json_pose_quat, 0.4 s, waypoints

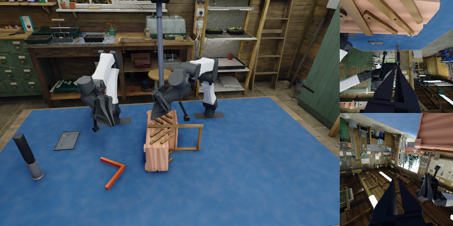R 419 -259 239, 76 65 -7, -64 71 -31, 12. L 412 -86 255, 1 -84 -55, 97 -11 19, 6. Camera 1113 -134 744, -82 14 -55, 15 99 2
{"right": {"position": [0.419, -0.259, 0.239], "rotation": [0.668, -0.359, 0.638, 0.134], "gripper": 0.012}, "left": {"position": [0.412, -0.086, 0.255], "rotation": [0.376, 0.686, 0.550, -0.293], "gripper": 0.006}}

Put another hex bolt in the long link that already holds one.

{"right": {"position": [0.423, -0.338, 0.199], "rotation": [0.624, -0.177, 0.757, 0.081]}, "left": {"position": [0.413, -0.061, 0.231], "rotation": [0.309, 0.589, 0.708, -0.237], "gripper": 0.000}}
